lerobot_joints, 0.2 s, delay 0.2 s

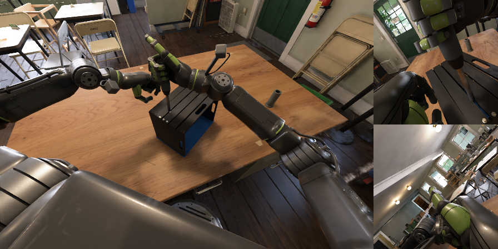R joints 62 2 -66 85 135 -27 16, 363 258 400, -72 69 9, 70 70 17, 0, tips 64 95 80, 22 34 62, 6 32 58, -11 29 54, -28 42 70. L joints -15 84 15 124 89 -39 9, 428 285 237, 16 -31 -94, -88 38 -28, 2, tips 17 -35 107, 19 -60 108, 6 -43 74, -10 -40 66, -22 -39 60. Torso joints 410. Base. Camera 91 29 610, 56 20 -81, 35 -94 0
{"right_j1.pos": 62.5, "right_j2.pos": 1.9, "right_j3.pos": -65.6, "right_j4.pos": 85.2, "right_j5.pos": 135.2, "right_j6.pos": -27.0, "right_j7.pos": 15.7, "right_grip.pos": 0, "right_thumb_x.pos": 64.4, "right_thumb_y.pos": 95.0, "right_thumb_z.pos": 80.0, "right_index_x.pos": 21.7, "right_index_y.pos": 34.5, "right_index_z.pos": 62.4, "right_middle_x.pos": 5.5, "right_middle_y.pos": 31.9, "right_middle_z.pos": 57.6, "right_ring_x.pos": -11.1, "right_ring_y.pos": 28.9, "right_ring_z.pos": 53.8, "right_little_x.pos": -28.3, "right_little_y.pos": 42.2, "right_little_z.pos": 69.9, "left_j1.pos": -15.2, "left_j2.pos": 83.5, "left_j3.pos": 14.9, "left_j4.pos": 124.0, "left_j5.pos": 89.2, "left_j6.pos": -38.7, "left_j7.pos": 9.3, "left_grip.pos": 2, "left_thumb_x.pos": 17.2, "left_thumb_y.pos": -34.6, "left_thumb_z.pos": 106.7, "left_index_x.pos": 18.7, "left_index_y.pos": -60.0, "left_index_z.pos": 107.9, "left_middle_x.pos": 6.2, "left_middle_y.pos": -43.5, "left_middle_z.pos": 74.0, "left_ring_x.pos": -10.2, "left_ring_y.pos": -40.1, "left_ring_z.pos": 65.7, "left_little_x.pos": -21.7, "left_little_y.pos": -39.1, "left_little_z.pos": 59.5, "t1.pos": 410.2, "forward.pos": 0.0, "left.pos": 0.0, "turn_left.pos": 0.0}

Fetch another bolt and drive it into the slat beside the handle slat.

{"right_j1.pos": 62.5, "right_j2.pos": 1.9, "right_j3.pos": -65.6, "right_j4.pos": 85.1, "right_j5.pos": 135.2, "right_j6.pos": -27.1, "right_j7.pos": 15.6, "right_grip.pos": 0, "right_thumb_x.pos": 63.9, "right_thumb_y.pos": 95.2, "right_thumb_z.pos": 80.0, "right_index_x.pos": 21.7, "right_index_y.pos": 35.7, "right_index_z.pos": 61.7, "right_middle_x.pos": 5.4, "right_middle_y.pos": 35.3, "right_middle_z.pos": 56.1, "right_ring_x.pos": -11.5, "right_ring_y.pos": 31.8, "right_ring_z.pos": 51.0, "right_little_x.pos": -28.3, "right_little_y.pos": 42.2, "right_little_z.pos": 68.5, "left_j1.pos": -15.2, "left_j2.pos": 83.6, "left_j3.pos": 14.9, "left_j4.pos": 124.0, "left_j5.pos": 89.2, "left_j6.pos": -38.6, "left_j7.pos": 9.3, "left_grip.pos": 2, "left_thumb_x.pos": 17.2, "left_thumb_y.pos": -34.7, "left_thumb_z.pos": 106.7, "left_index_x.pos": 18.8, "left_index_y.pos": -59.8, "left_index_z.pos": 108.7, "left_middle_x.pos": 6.1, "left_middle_y.pos": -43.5, "left_middle_z.pos": 74.2, "left_ring_x.pos": -10.3, "left_ring_y.pos": -40.0, "left_ring_z.pos": 65.7, "left_little_x.pos": -21.4, "left_little_y.pos": -39.1, "left_little_z.pos": 59.6, "t1.pos": 410.1, "forward.pos": 0.1, "left.pos": -0.1, "turn_left.pos": 0.0}
